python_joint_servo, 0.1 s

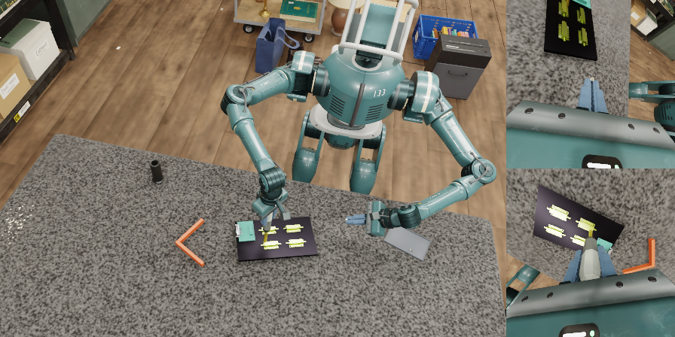R joints 107 34 -113 77 -74 80 -17, 552 -217 187, 0 0 -100, 83 -56 0, 27. L joints 63 45 -78 96 -63 54 -47, 437 58 101, -12 -78 -62, -96 -7 27, 2. Torso joints 355. Base. Camera 1270 -137 1359, -61 -12 -79, -23 97 3
right.servo_j([1.859, 0.593, -1.971, 1.340, -1.283, 1.399, -0.303])
right.gripper.move(0.027)
left.servo_j([1.095, 0.791, -1.370, 1.681, -1.100, 0.951, -0.812])
left.gripper.move(0.002)
torso.move(0.355)
base.move(0.000, 0.000, 0.000)

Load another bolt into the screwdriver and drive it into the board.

right.servo_j([1.849, 0.594, -1.975, 1.342, -1.288, 1.386, -0.302])
right.gripper.move(0.000)
left.servo_j([1.037, 0.722, -1.308, 1.662, -1.109, 0.892, -1.064])
left.gripper.move(0.003)
